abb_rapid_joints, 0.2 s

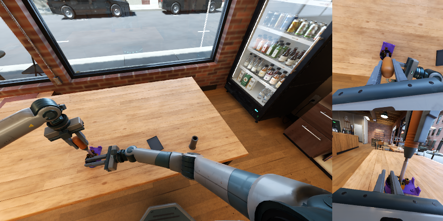R joints 34 -7 -78 59 130 -22 77, 452 393 71, 0 98 -17, 100 0 1, 17. L joints 50 64 -57 117 -107 94 -110, 498 387 196, 0 1 -100, 38 -93 0, 34. Torso joints 814. Base. Camera 133 -7 780, 68 -9 -72, -13 -99 0
T_ROB_R: MoveAbsJ [34.0,-7.4,-78.2,59.1,130.3,-21.9,77.5], vmax, fine, tool0;
T_ROB_R: g_MoveTo 17.1;
T_ROB_L: MoveAbsJ [49.7,63.7,-57.2,117.0,-107.3,93.9,-109.9], vmax, fine, tool0;
T_ROB_L: g_MoveTo 34.4;
Set_torso [814.2];
Set_base [0.0,0.0,0.0];

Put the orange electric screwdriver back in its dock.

T_ROB_R: MoveAbsJ [34.2,-7.2,-78.6,59.3,130.2,-21.6,77.9], vmax, fine, tool0;
T_ROB_L: MoveAbsJ [51.2,64.2,-56.2,118.2,-105.5,95.5,-109.3], vmax, fine, tool0;
T_ROB_L: g_MoveTo 24.4;
